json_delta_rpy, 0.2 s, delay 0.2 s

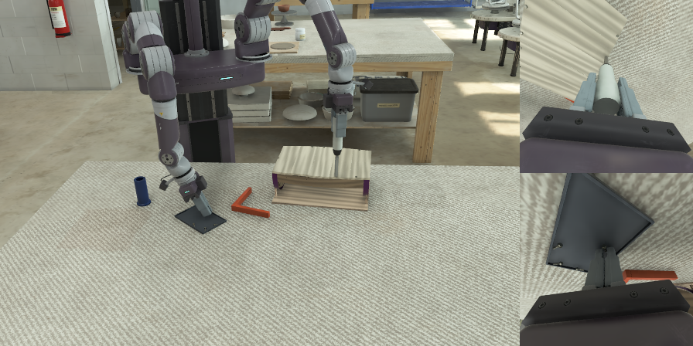R 397 -64 20, 11 38 -92, -96 28 0, 6. L 472 348 272, 0 -1 -100, 100 -8 0, 34. Base. Camera 1728 -164 841, -87 18 -46, 23 97 -4

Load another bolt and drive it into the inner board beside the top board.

{"right": {"grip": 0.09}, "left": {"position": {"x": 0.0, "y": 0.0, "z": -1.2}, "grip": 0.26}}
